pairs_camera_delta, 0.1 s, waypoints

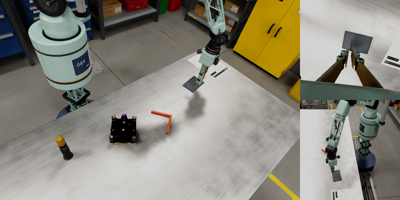R 345 -136 1365, -13 67 73, 61 -53 59, 11. Base. Camera 1011, 9 -64 -76

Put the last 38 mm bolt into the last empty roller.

position x=-66 y=+43 z=-56 rotation rx=-10.7 ry=+4.5 rz=+13.6 grip=-11 | base forward=+0 left=+0 turn_left=+0.0
